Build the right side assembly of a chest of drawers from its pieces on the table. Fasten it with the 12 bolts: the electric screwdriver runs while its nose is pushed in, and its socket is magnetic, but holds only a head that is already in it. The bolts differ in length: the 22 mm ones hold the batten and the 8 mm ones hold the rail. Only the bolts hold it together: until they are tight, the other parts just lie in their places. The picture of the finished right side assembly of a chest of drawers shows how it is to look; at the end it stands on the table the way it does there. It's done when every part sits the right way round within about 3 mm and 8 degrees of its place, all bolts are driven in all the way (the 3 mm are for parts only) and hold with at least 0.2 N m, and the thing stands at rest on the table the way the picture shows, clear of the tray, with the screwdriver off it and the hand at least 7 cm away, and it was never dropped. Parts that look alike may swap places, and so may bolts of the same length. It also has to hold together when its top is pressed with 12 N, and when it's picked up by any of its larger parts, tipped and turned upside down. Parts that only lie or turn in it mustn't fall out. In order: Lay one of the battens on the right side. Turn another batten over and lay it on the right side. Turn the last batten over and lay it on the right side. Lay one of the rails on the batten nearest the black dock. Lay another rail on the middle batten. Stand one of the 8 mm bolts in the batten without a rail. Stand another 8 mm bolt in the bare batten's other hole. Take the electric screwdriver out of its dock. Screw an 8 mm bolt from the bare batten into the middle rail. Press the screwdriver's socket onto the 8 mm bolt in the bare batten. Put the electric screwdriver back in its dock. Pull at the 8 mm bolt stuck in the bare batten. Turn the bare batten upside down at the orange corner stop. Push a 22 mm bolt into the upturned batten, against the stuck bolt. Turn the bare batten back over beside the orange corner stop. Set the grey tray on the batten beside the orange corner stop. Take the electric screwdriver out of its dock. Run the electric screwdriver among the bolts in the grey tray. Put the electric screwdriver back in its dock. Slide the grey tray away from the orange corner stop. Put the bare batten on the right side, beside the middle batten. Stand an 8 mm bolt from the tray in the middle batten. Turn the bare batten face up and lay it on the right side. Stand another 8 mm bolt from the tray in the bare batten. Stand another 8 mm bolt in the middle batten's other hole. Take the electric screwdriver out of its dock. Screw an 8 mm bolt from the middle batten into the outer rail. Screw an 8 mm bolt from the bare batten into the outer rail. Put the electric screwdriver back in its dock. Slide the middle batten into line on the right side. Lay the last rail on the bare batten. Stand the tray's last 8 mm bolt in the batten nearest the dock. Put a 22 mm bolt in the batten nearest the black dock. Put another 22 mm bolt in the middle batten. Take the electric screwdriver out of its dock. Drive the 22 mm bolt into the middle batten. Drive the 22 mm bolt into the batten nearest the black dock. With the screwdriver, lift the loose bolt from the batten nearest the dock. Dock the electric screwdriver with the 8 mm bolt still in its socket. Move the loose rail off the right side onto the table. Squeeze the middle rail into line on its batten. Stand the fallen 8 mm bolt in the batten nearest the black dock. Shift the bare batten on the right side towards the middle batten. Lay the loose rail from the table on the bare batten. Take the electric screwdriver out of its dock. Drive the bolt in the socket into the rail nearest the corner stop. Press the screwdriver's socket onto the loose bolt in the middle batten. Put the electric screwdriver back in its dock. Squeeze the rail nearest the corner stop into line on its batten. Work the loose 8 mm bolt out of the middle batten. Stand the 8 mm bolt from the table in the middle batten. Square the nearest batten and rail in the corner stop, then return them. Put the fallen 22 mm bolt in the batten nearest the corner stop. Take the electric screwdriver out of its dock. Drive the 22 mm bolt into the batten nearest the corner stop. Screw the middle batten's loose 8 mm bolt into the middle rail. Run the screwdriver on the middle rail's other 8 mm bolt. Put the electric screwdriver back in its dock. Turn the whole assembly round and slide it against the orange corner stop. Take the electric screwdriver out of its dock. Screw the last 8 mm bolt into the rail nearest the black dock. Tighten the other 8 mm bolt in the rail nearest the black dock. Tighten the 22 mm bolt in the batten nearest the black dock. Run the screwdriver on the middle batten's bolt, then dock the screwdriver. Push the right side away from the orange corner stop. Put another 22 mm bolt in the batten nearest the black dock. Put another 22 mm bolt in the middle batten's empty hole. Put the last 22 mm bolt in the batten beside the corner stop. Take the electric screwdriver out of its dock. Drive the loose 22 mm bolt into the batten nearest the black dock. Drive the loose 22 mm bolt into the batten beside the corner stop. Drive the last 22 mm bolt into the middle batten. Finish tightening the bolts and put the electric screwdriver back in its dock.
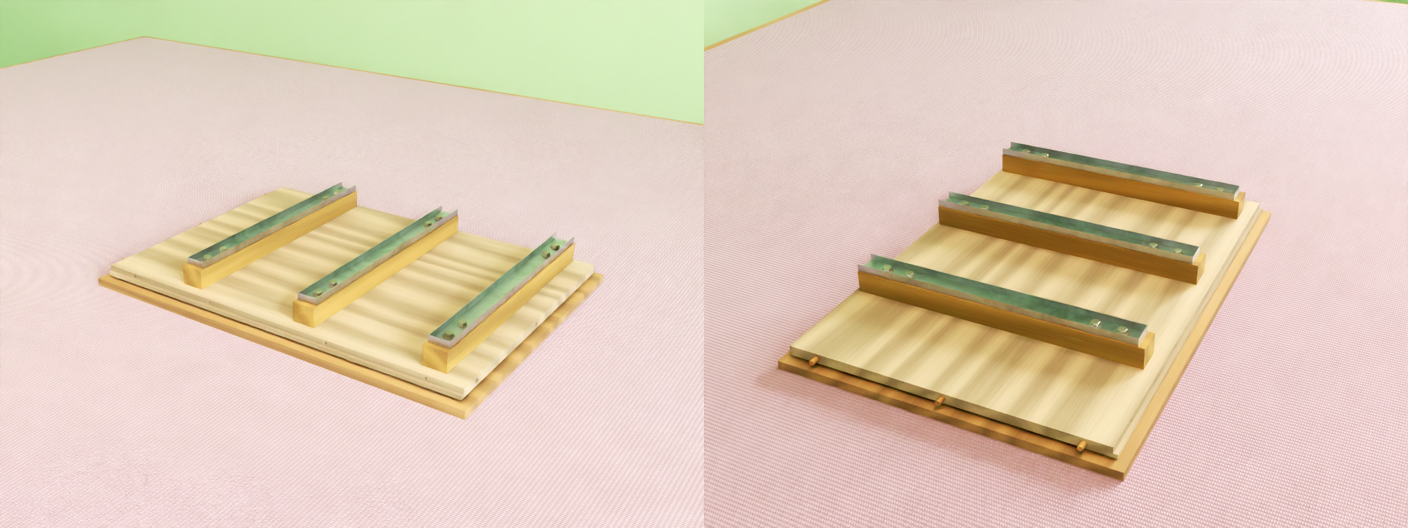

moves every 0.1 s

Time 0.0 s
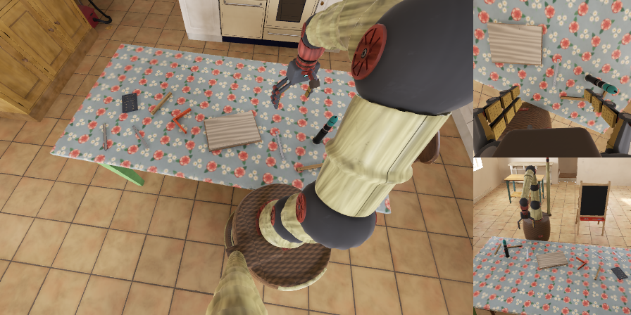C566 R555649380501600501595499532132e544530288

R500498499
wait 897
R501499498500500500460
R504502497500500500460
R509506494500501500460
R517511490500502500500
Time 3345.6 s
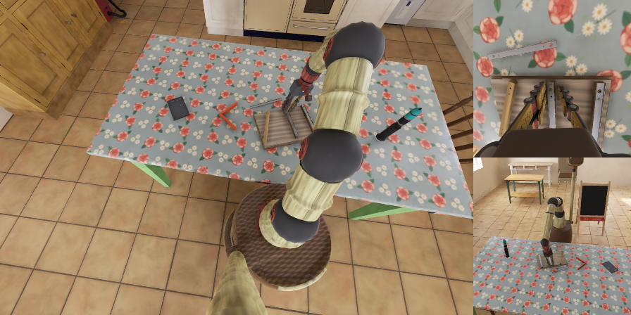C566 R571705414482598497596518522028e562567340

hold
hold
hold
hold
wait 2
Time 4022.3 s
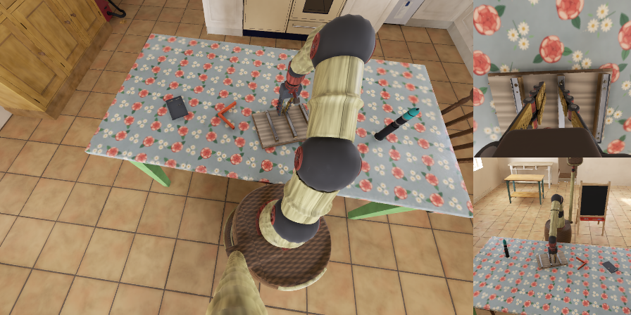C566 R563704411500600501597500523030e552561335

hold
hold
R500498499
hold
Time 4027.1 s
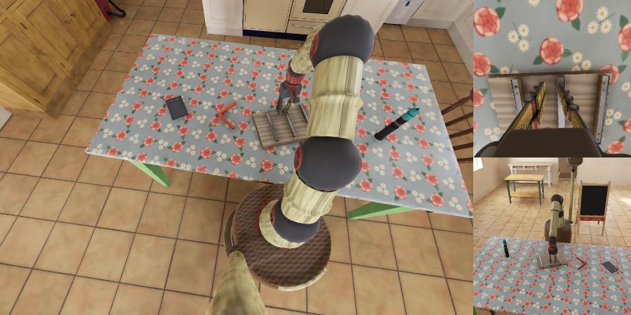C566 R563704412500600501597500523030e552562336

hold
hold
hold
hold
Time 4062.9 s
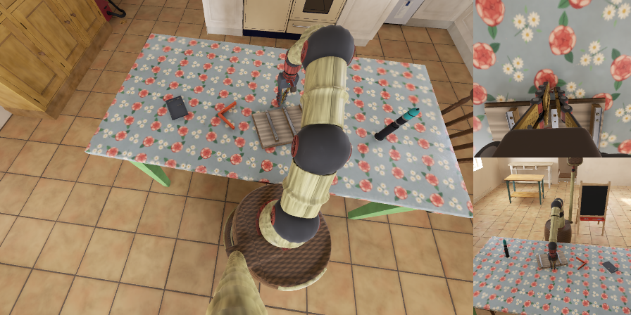C567 R563707430500600501598500522011e552573347

R499506499500501499500
R499505499
R499503499
R500501499
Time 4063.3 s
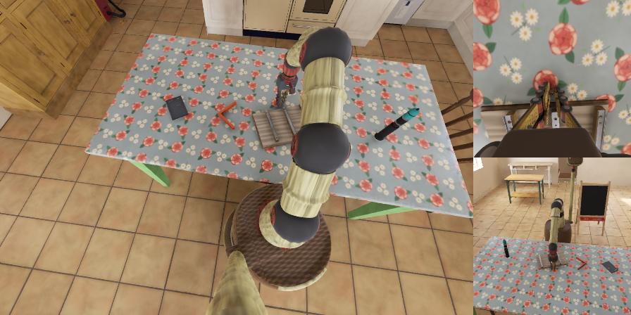C567 R563710430501600500598499521011e552575348

R500500499
hold
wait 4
R499499499
hold
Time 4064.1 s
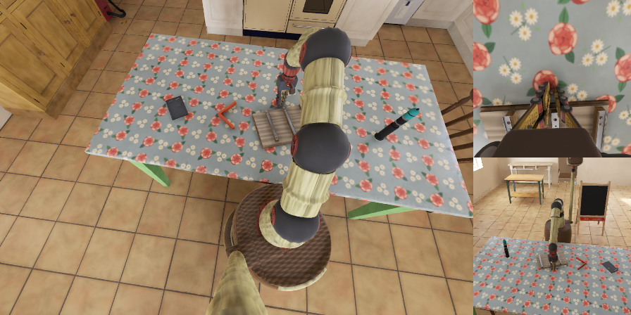C567 R563710430501600500598499521011e552575348

R500500499
R500500499
R500501499
R499500499
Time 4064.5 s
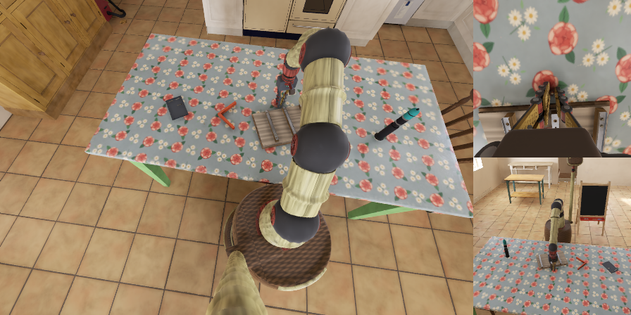C567 R563711430501600500598499521011e552576349

R499500499
R499500499
R500501499
R500498499
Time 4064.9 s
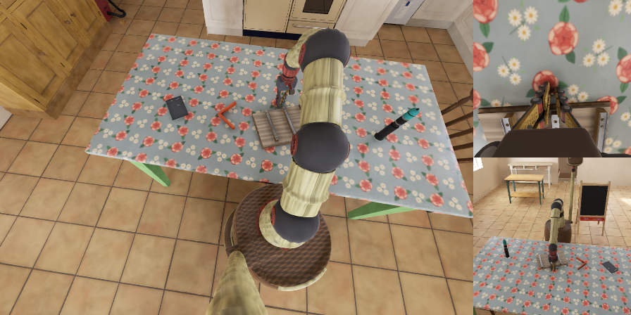C566 R563712431501600500598499521011e552576349

hold
hold
hold
hold
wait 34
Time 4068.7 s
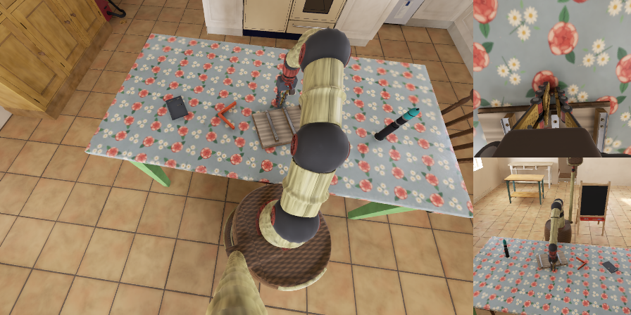C567 R563712430501600500598499521011e552576349

R499498499501500500489
hold
hold
hold
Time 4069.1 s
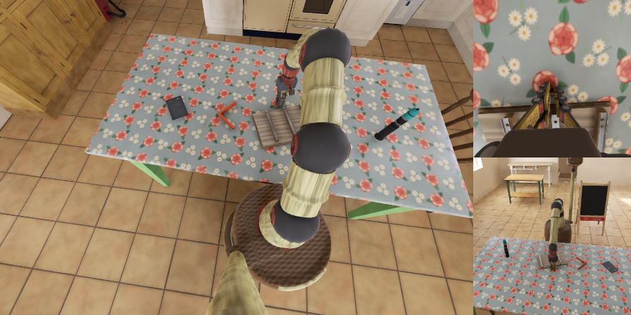C567 R563712430501600501598499521008e552575349

hold
hold
hold
hold
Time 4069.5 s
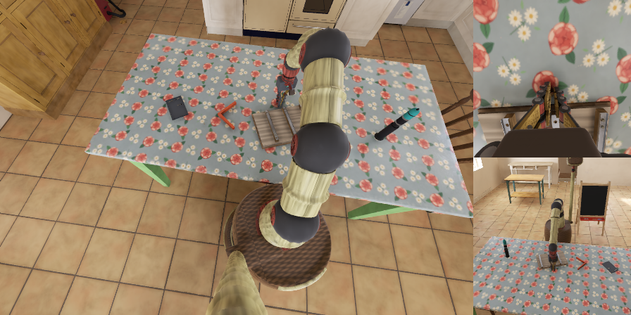C567 R563712430501600501598499521006e552575349

hold
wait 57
R500494498
R499489498
R499480499
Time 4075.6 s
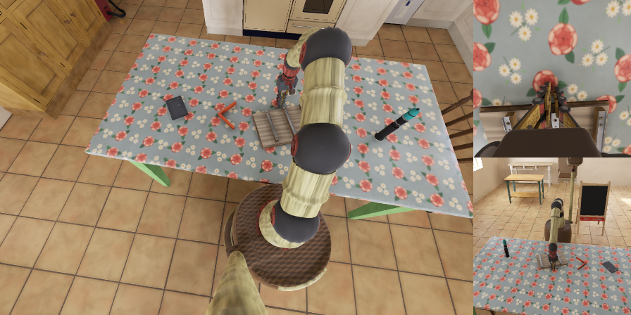C567 R563710430501600501598499521006e552574348

R499473499
R500468500
R500469499
R500476499
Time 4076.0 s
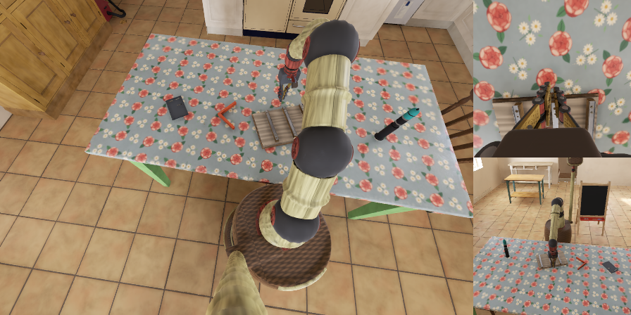C567 R563698430501600502598499521006e552568344

R500483499
R500491499
hold
hold
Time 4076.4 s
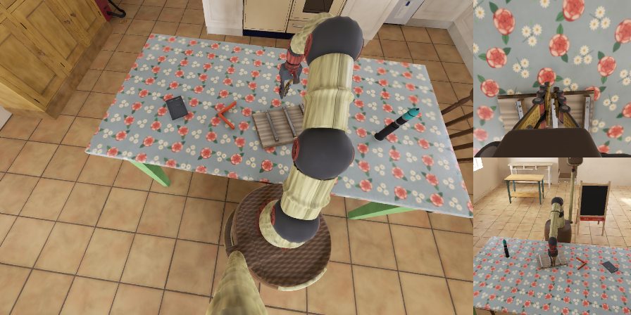C567 R563694431501600501598499521006e551566343

hold
hold
B501501500
B503506500
B508515500
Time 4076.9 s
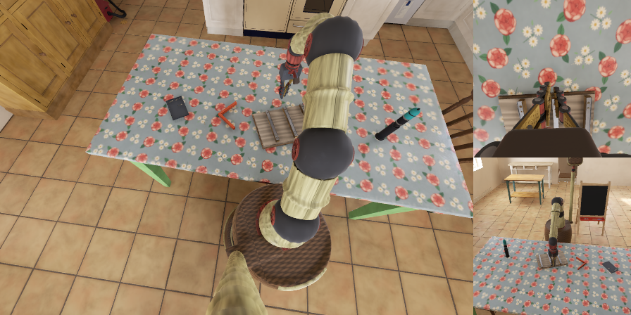C566 R562694431500600501598499521006e551566343

R497498499 B513525500
B518535500
B523543500
B526549501
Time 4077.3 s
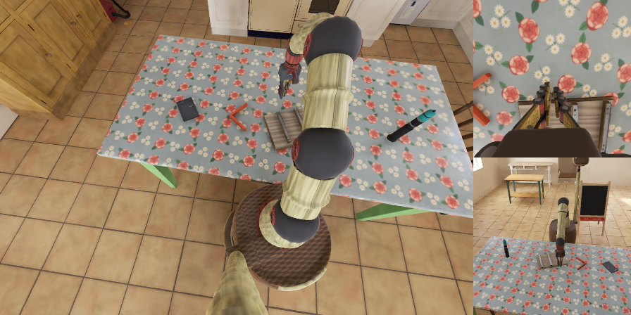C566 R562694431501600501598499521006e553566342

B529554501
B531558500
B532560500
B532561501
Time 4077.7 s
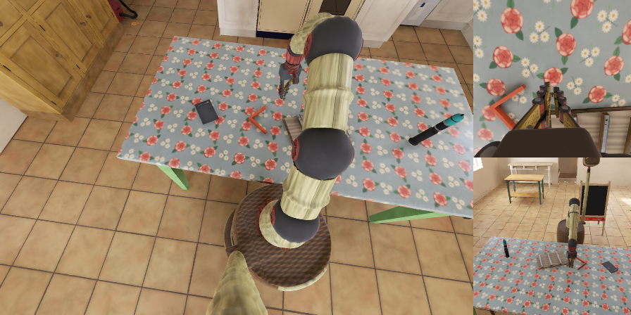C567 R563694431501600501598499521006e551566343

B531559501
B530556501
B527551500
B524544500
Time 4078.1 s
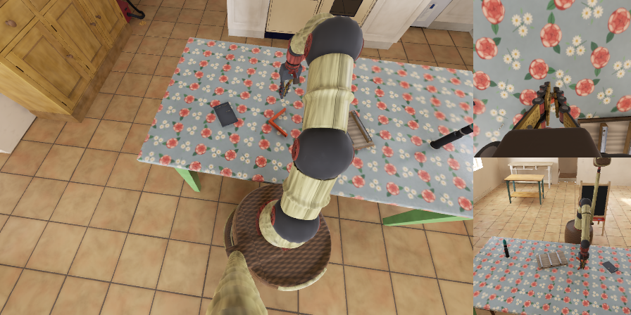C567 R564694430501600501598499521006e555566342

R501498498500500501500 B519537500
B515528501
B510519500
B505509500
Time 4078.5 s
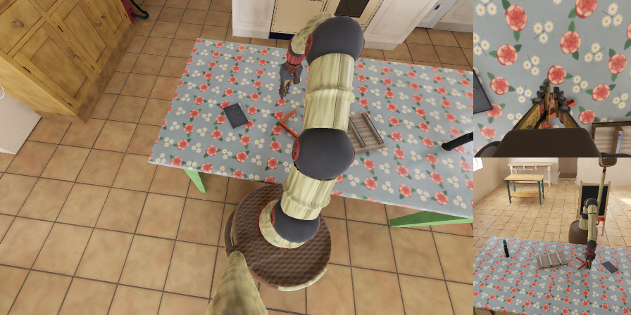C567 R564694430501600501598499521006e554566342

hold
hold
hold
hold
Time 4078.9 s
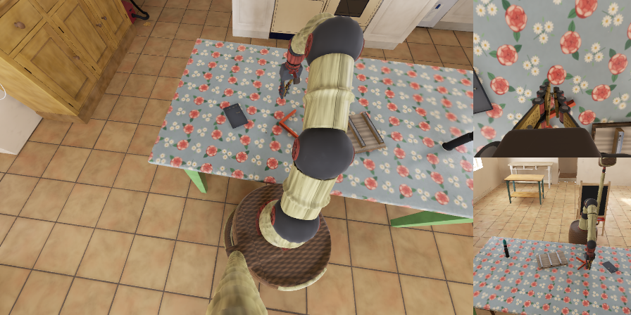C566 R563694430500600501598500521006e551566343

hold
hold
hold
hold
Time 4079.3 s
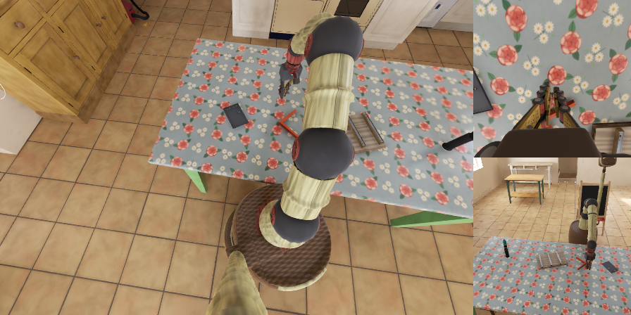C567 R563694430500600501598500521006e552566343

hold
hold
R499498498
R500498495500499500500
R502498489500497500500
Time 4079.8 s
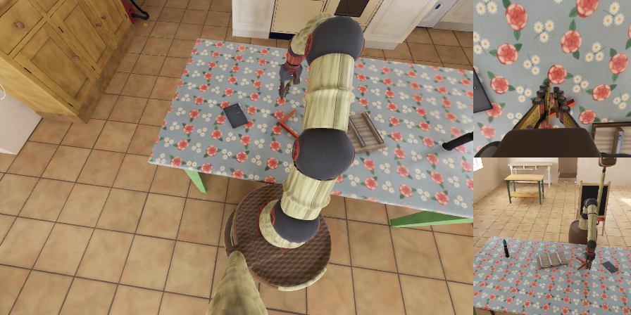C567 R563694429500600501598500522006e552566342

R504497480500495500500
R506497471500493500500
R508498461500490500500
R510501453500487500500
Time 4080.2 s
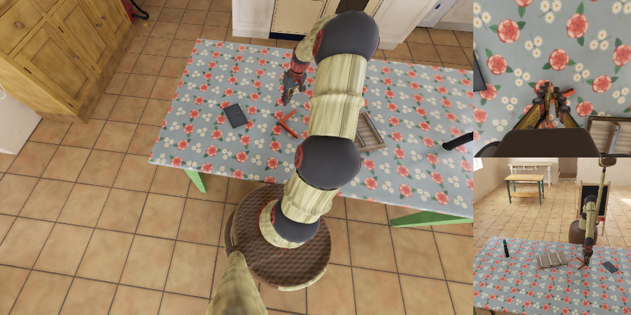C567 R566694416500600501594500534006e553560335

R511501450500486499500
R511501449499486499500
R510500450499486500500
R511500451499487500500
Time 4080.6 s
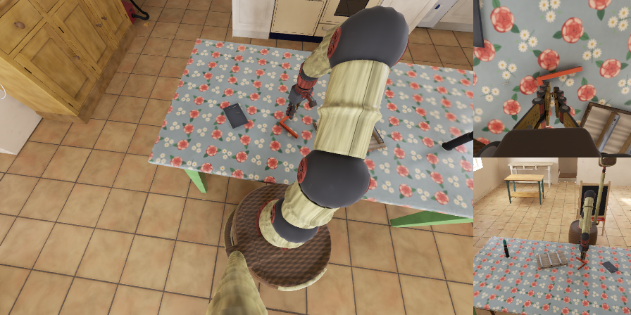C566 R571695395500600502585499553006e555552323

R510502455499488500500
R509505461499489499500
R506509472499492499500
R504512481499495500500
